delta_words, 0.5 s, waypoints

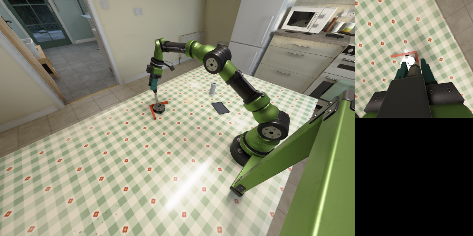R -152 381 627, -32 94 -14, -38 1 93, 37. Camera 547, 0 73 69, 100 0 0

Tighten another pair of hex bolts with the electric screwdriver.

R left 23 up 9 near 29 tipnear 4 cw 1 tipright 4 close 10
